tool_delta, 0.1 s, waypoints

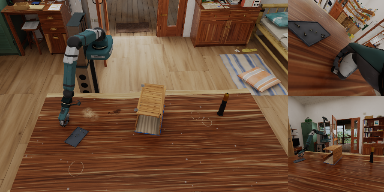R -562 1285 1039, -1 99 -14, -35 -13 -93, 0, tips 18 39 106, 19 52 108, 6 43 69. Base. Camera 1282, 1 69 73, 100 -1 0

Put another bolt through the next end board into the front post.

R500501492500500500500t500501499i500498498m500500501 B500500500
